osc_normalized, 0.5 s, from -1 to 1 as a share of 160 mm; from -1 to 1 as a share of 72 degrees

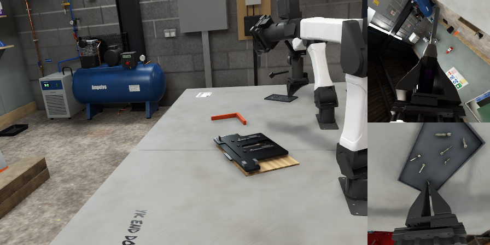R 196 -669 18, 0 1 -100, 26 -96 -1, 6. L 324 -110 363, 69 -71 -14, 55 64 -54, 30. Camera 276 1222 540, 25 -91 -32, -97 -23 -10

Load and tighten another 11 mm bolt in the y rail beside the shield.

[-0.001, 0.003, -0.015, 0.006, 0.001, 0.000, 0.44, 0.000, 0.000, 0.000, 0.000, 0.000, 0.000, 0.47]
